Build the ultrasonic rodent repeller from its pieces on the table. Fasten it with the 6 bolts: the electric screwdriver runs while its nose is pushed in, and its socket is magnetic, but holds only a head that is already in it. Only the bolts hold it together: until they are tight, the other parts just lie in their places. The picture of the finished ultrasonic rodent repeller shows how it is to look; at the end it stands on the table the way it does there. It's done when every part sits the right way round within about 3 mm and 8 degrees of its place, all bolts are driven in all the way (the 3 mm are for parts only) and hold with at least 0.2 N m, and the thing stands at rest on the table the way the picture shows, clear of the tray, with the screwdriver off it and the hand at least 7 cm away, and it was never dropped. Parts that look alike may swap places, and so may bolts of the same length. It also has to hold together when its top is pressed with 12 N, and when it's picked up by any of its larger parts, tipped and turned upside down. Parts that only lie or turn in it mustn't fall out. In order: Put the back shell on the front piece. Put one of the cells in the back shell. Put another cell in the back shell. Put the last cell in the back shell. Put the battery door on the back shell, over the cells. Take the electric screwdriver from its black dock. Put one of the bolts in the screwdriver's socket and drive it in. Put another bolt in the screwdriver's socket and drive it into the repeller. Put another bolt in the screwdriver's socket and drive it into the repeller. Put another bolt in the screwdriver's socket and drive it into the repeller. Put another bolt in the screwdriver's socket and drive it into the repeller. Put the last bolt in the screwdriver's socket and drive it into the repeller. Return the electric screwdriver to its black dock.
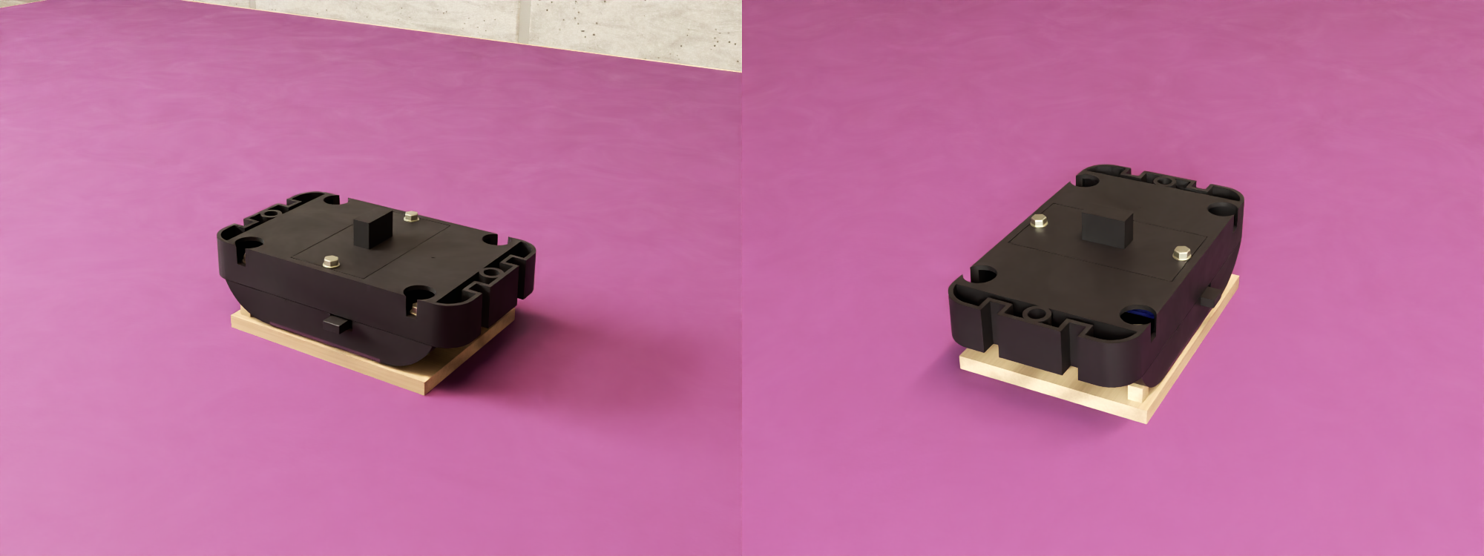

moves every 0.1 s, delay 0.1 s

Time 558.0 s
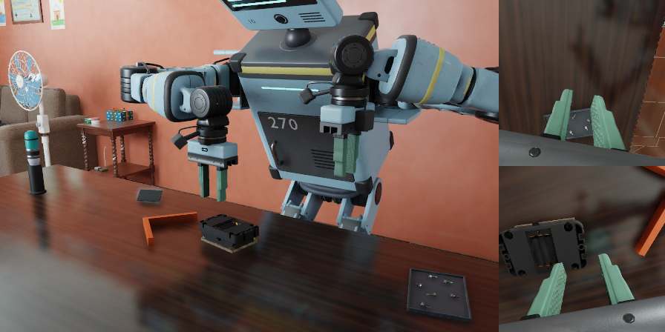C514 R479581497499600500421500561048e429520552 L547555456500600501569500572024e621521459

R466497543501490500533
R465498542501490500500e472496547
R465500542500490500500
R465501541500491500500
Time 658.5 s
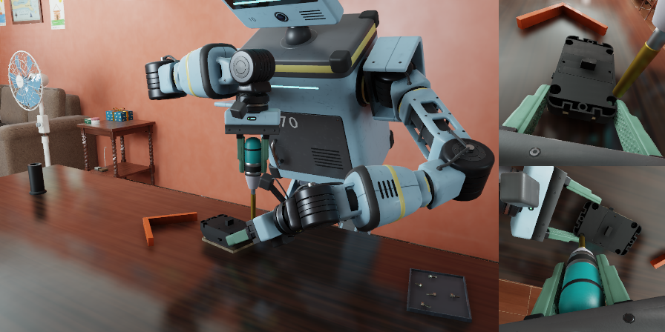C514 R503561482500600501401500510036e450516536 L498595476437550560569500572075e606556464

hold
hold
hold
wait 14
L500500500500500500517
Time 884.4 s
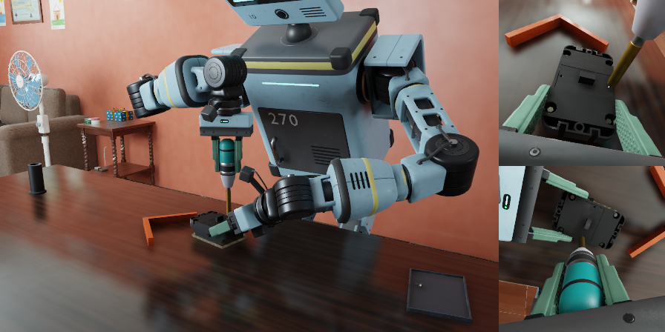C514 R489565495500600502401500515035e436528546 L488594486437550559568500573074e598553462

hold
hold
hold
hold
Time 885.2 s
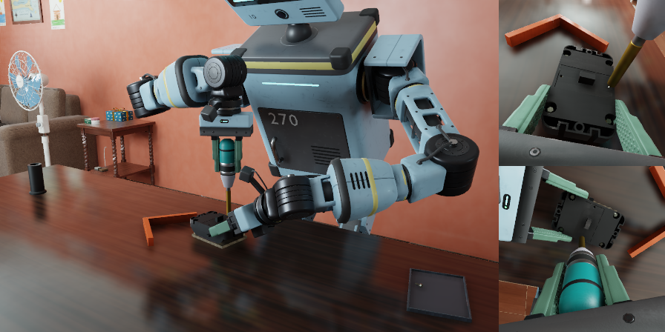C514 R489565495501600502401500515035e436528546 L488594486437550559568500573074e598553462

hold
hold
hold
hold
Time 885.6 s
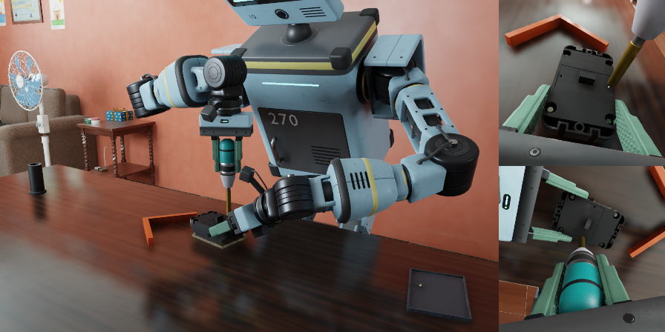C514 R489565495500600502401500515035e436528546 L488594486437550559568500573074e598553462

hold
hold
hold
hold
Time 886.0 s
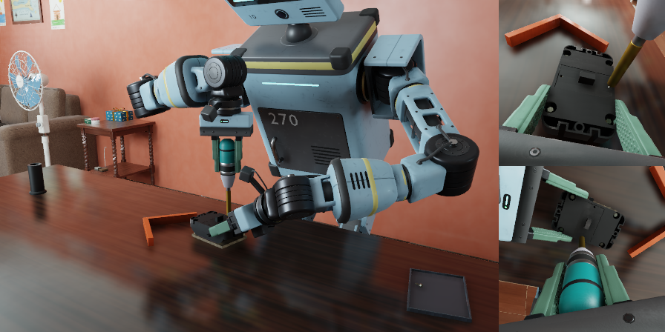C514 R489565495500600502401500515035e436528546 L488594486437550559568500573074e598553462

hold
hold
hold
hold
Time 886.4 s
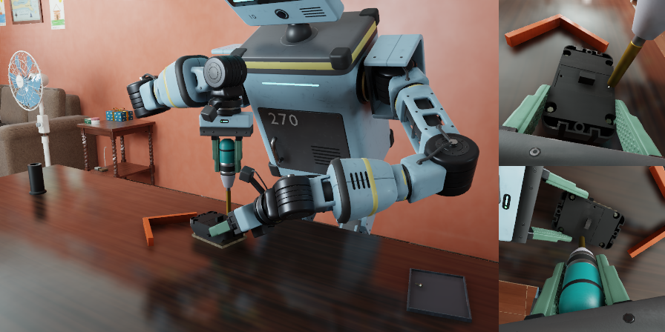C514 R489565495500600502401500515035e436528546 L488594486437550559568500573074e598553462

hold
hold
hold
hold
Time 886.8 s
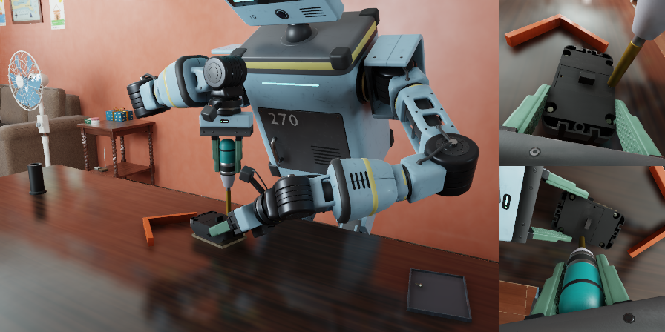C514 R489565495500600502401500515035e436528546 L488594486437550559568500573074e598553462

hold
hold
hold
hold
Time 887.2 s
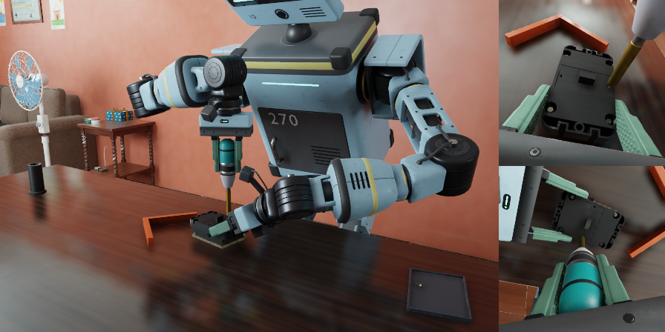C514 R489565495500600502401500515035e436528546 L488594486437550559568500573074e598553462

hold
hold
hold
hold
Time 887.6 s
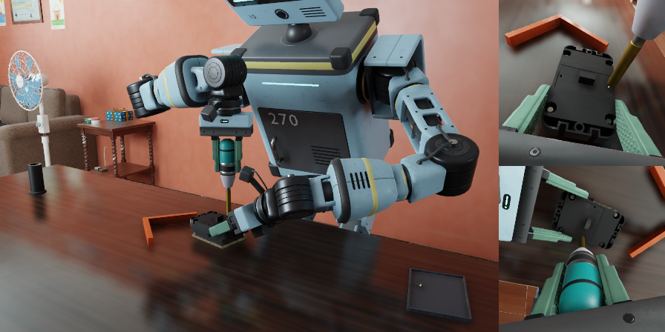C514 R489565495501600502401500515035e436528546 L488594486437550559568500573074e598553462

hold
hold
hold
hold
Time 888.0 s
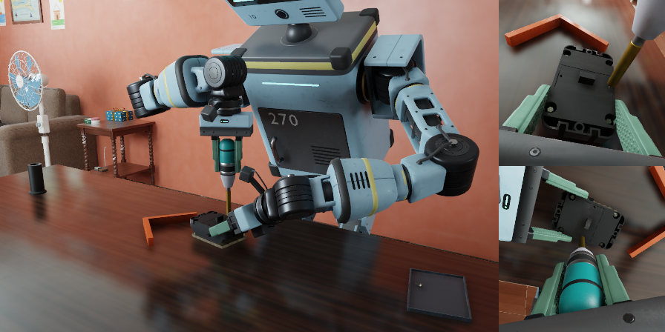C514 R489565495500600502401500515035e436528546 L488594486437550559568500573074e598553462

hold
hold
hold
hold
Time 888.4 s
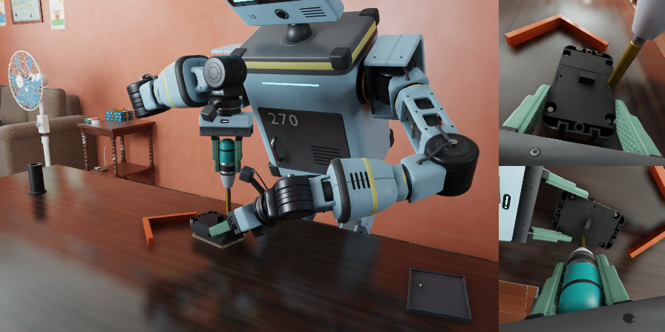C514 R489565495500600502401500515035e436528546 L488594486437550559568500573074e598553462

hold
hold
hold
R500503500
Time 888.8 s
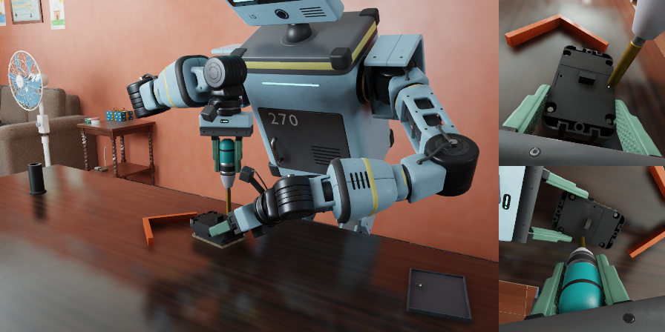C514 R489565495500600502401500515035e436528546 L488594486437550559568500573074e598553462

R500501501e497495501
R499500501
R499499501e497491502
hold
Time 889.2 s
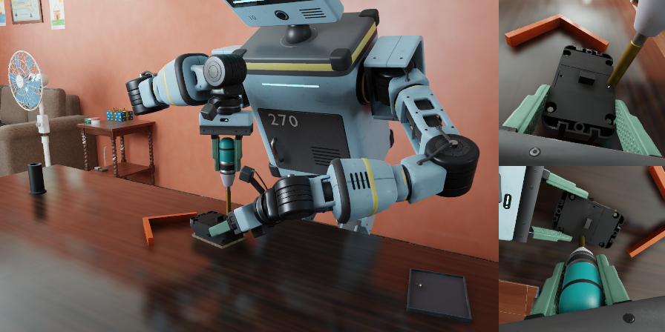C514 R489564495501600502401500515035e436526546 L488594486437550559568500573074e598553462

hold
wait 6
R500503500
R500504500
R500504501
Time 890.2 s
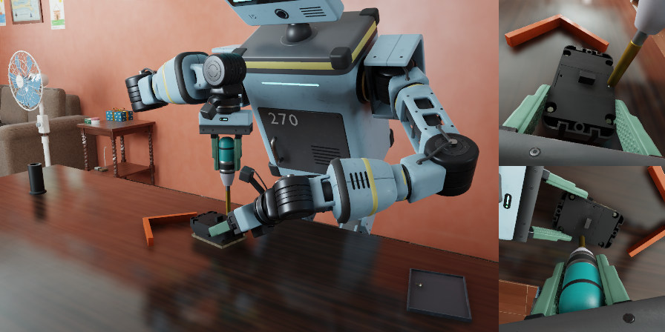C514 R489564495501600502401500515035e435525547 L488594486437550559568500573074e598553462

hold
R500504501
hold
R500504501
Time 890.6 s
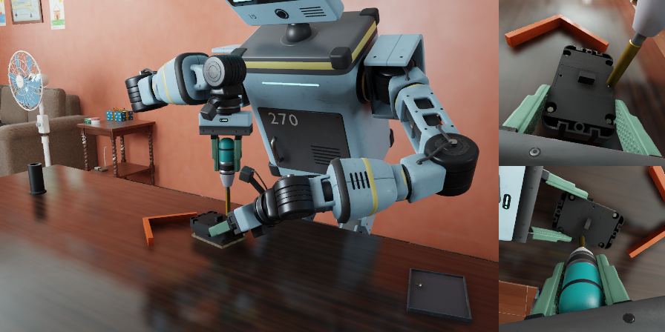C514 R489564495500600501401500515035e435525547 L488594486437550559568500573074e598553462

hold
R500504501
R501504501
R501505501
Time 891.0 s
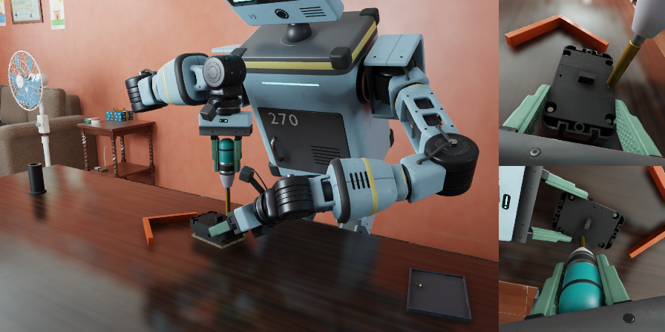C514 R489565495501600501401500515035e435525547 L488594486437550559568500573074e598553462

hold
R500504501
hold
R500504501
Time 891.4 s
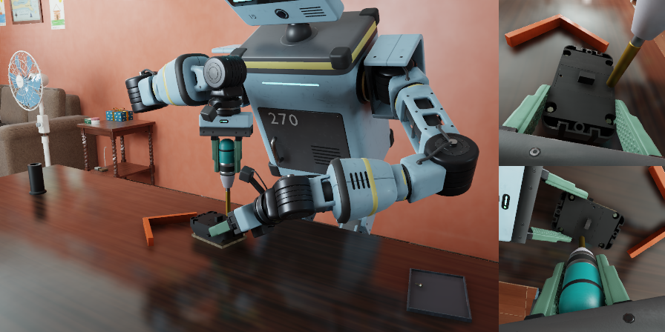C514 R489565495500600502401500515035e435525547 L488594486437550559568500573074e598553462

hold
R500505501
hold
hold
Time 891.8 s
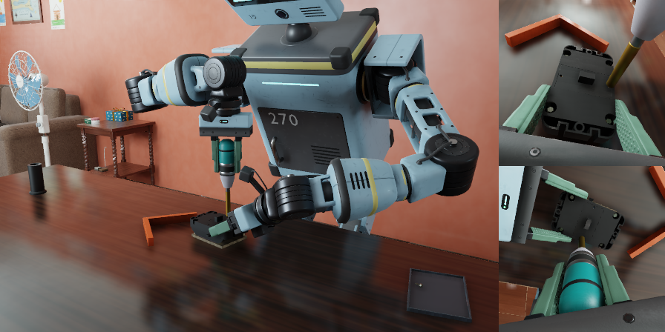C514 R489565495500600502401500515035e435525547 L488594486437550559568500573074e598553462

hold
hold
hold
R500505501
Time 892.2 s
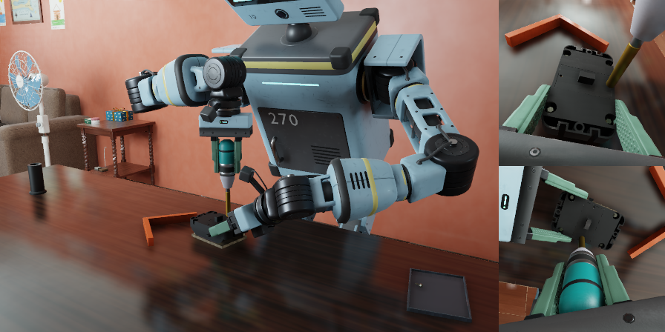C514 R489565495500600502401500515035e435525547 L488594486437550559568500573074e598553462

hold
hold
hold
hold
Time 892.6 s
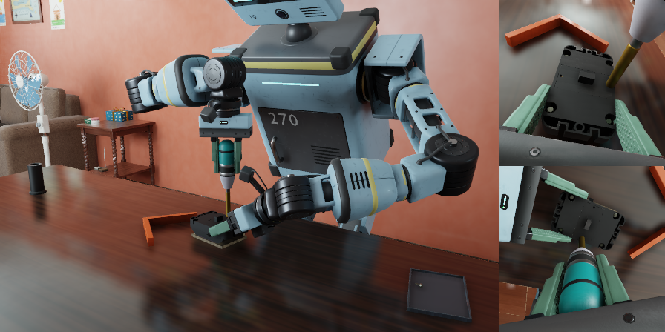C514 R489566495501600502401500515035e435525547 L488594486437550559568500573074e598553462

hold
hold
hold
hold
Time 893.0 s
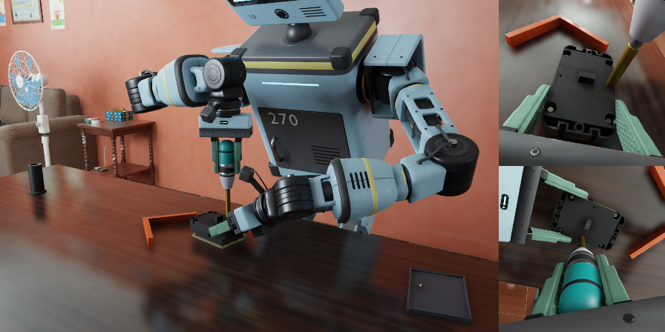C514 R489566495501600502401500515035e435526547 L488594486437550559568500573074e598553462

Re501507499
hold
hold
hold
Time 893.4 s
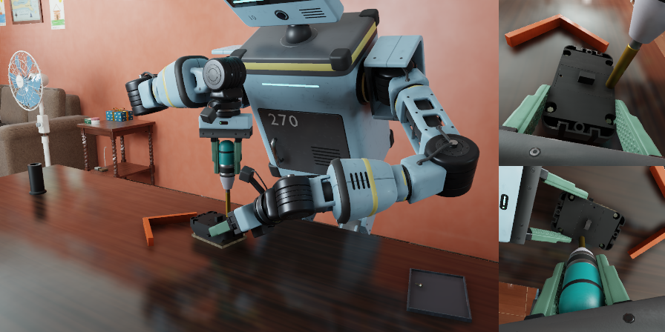C514 R489566495501600502401500515035e435527547 L488594486437550559568500573074e598553462

hold
hold
hold
hold
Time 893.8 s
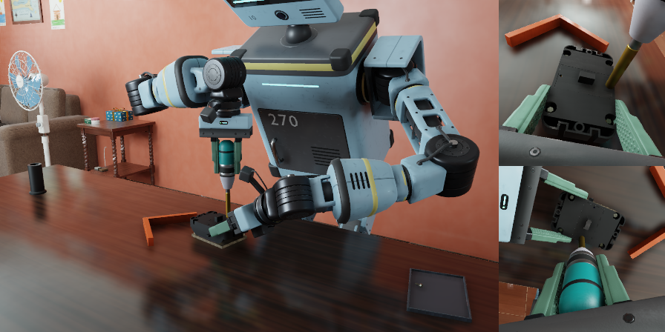C514 R489566495501600502401500515035e435527547 L488594486437550559568500573074e598553462

hold
hold
hold
hold
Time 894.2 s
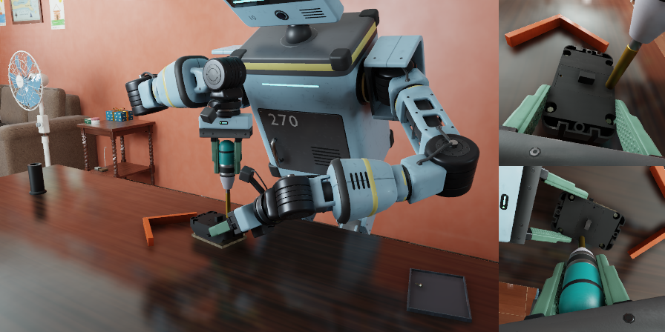C514 R489566495501600502401500515035e435527547 L488594486437550559568500573074e598553462

hold
hold
hold
hold
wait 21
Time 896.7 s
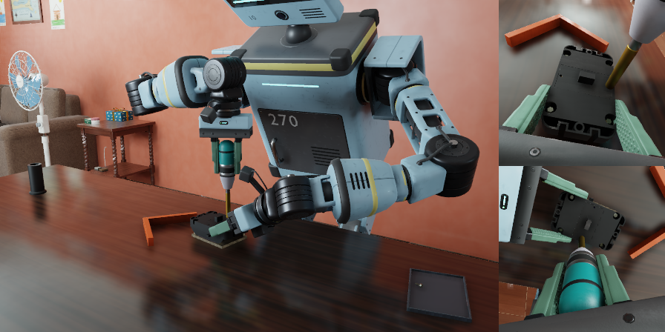C514 R489566495501600502401500515035e435527547 L488594486437550559568500573074e598553462

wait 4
R500504501
hold
hold
R500504500
R500505500
hold
R500504501
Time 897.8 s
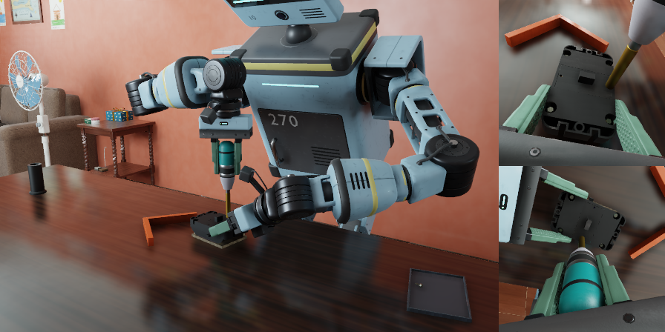C514 R489566495501600502401500515035e435527547 L488594486437550559568500573074e598553462

hold
hold
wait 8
R500504501501499500500
R500503500501496500500 L500502500
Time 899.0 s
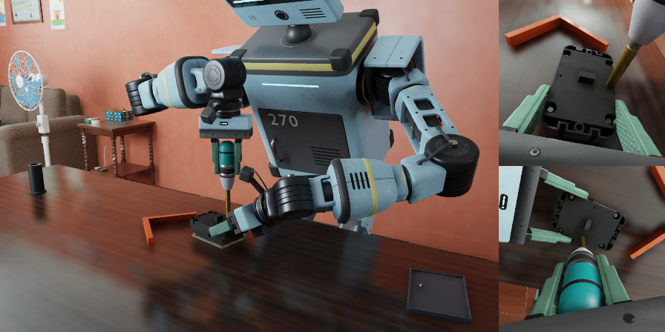C514 R489566495500600502401500515035e435527547 L488594486437550559568500573074e598553462

R500501500501495500500e499494500 L500503500
R500499501e498489501
R500497501
R499495501e499489501
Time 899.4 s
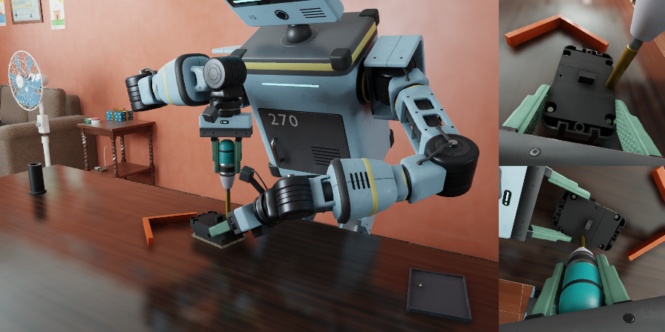C514 R489565495500600502401500510035e435524547 L488594486437550559568500573074e598553462

R499492500e499485500
R499487501
R500487500e499486500
R500488499 L500501500
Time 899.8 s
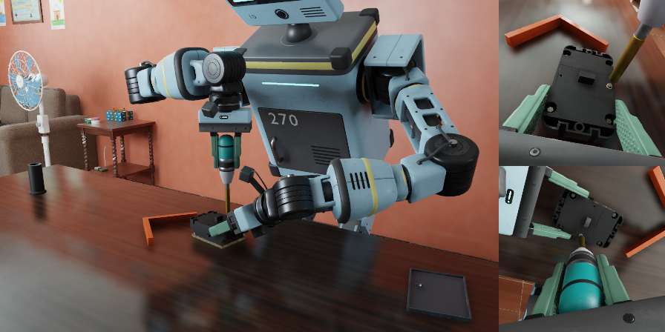C514 R489562495501600503401500510035e434520547 L488594486437550559568500573074e598553462

R500492500 L500500500
R500495500
hold
hold
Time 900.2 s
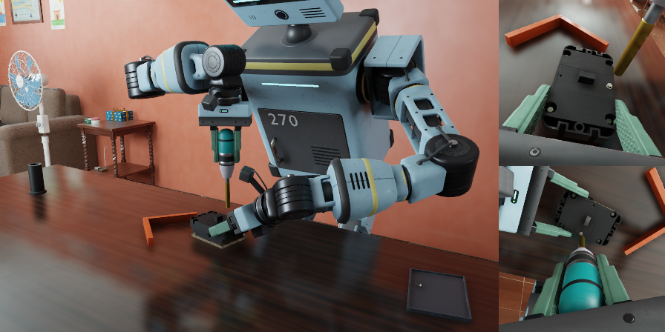C514 R489559495500600503401500510035e434517547 L488594486437550559568500573074e598553462

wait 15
L500500500500500500518
hold
hold
hold
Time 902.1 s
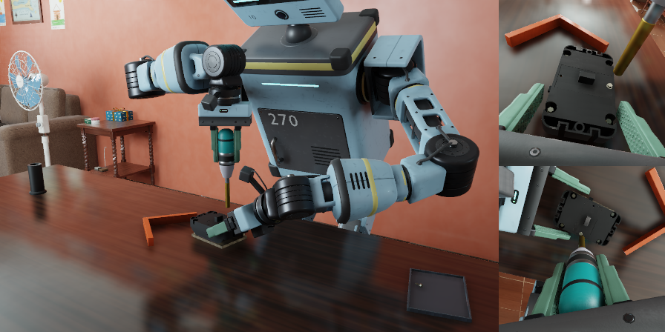C514 R489559495500600503401500510035e434517547 L488594486437550559568500573092e598553462

R500497500499500499500 L502497498
R501489498497500497500 L508489493
R503481494495501495500 L515480486
R508477487492502492500 L526473480
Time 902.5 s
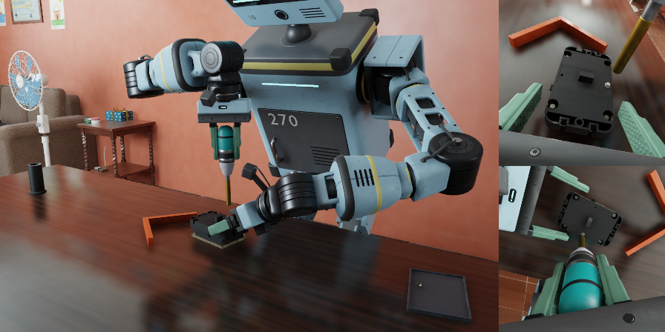C514 R489556494503600499401503510035e434516548 L490591483436550559568500573092e600552462

R513479478490502489500 L535474474498501499460
R516486470490502488500 L542485472490502494460
R516493468491502490500 L546495472484504490460
R513496473493502492500 L548501472482505488460e526471499
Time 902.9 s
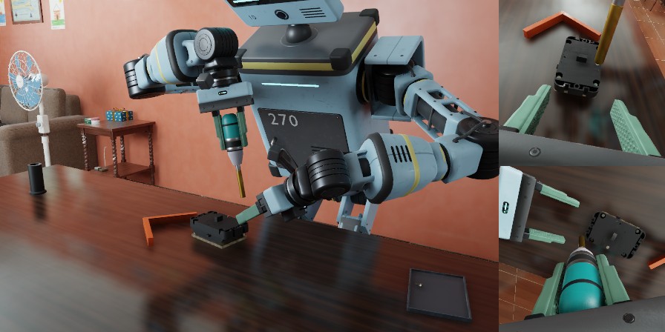C514 R495549484518597486403520512035e434516547 L506582472440559555569503572066e612544460

R509497481495501494500 L549504472483505488460
R506498488496501497500 L550504472483505488473
R504499494498500498500 L550504473484505488500
R502499498499500499500 L552503471484506487500
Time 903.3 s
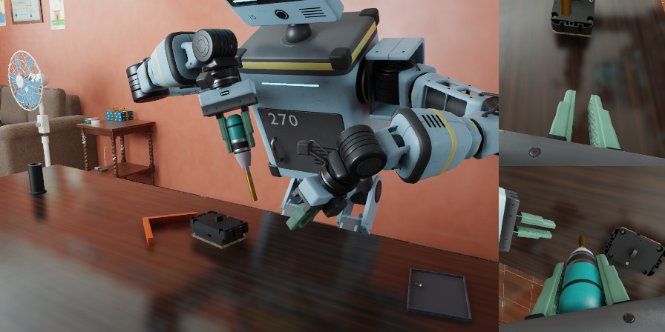C514 R498549477525595479405527512035e437518545 L527583460456580540575509565017e623534461

L552502471485506487500
L552502471485506487500e520485508
L552503471485507487500
L551502470485507487500
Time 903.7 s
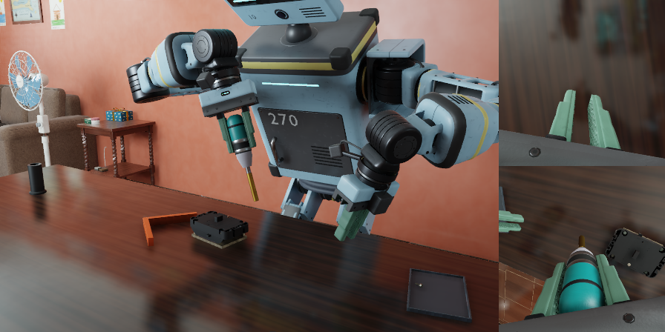C514 R498549476525594478405528512035e437518545 L549584447474594523582508556017e633527464

L551502469486507486500
L549502470486507485500
L543505473487506487500
L531512481492503492500
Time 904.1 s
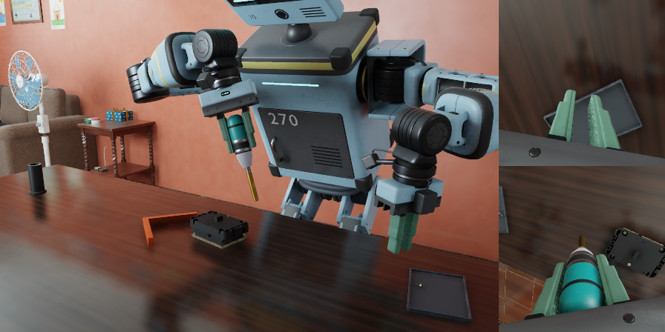C514 R498549476525594478405528512035e437518545 L570585434495600504589502546017e640524468

L520517489
L510515495
L505510497
L502505499
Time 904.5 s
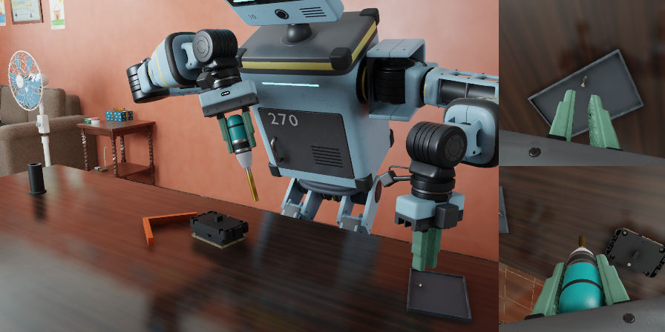C514 R498549476525594478405528512035e437518545 L578591430500600500589500545017e643525470

hold
hold
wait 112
L500502500500501500496
L500507499
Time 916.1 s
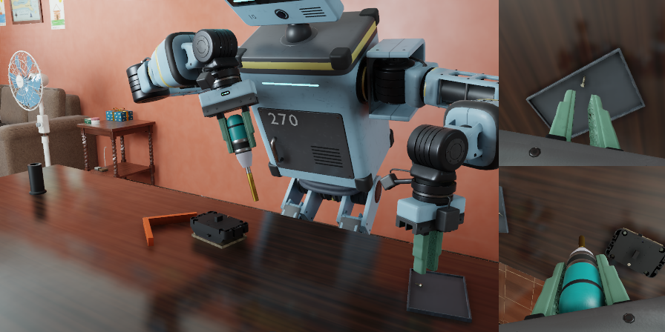C514 R498549476525594478405528512035e437518545 L578592430500600500589500545017e643525470

L500512499501501500500
L500515500501501500500e497501498
L500516500500501500500
L500512500
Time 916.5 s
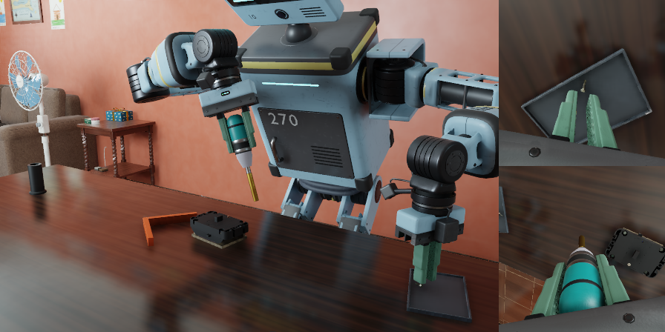C514 R498549476525594478405528512035e437518545 L578597429500600501590500543013e642526470

L500509501
L500506501
hold
L500501500
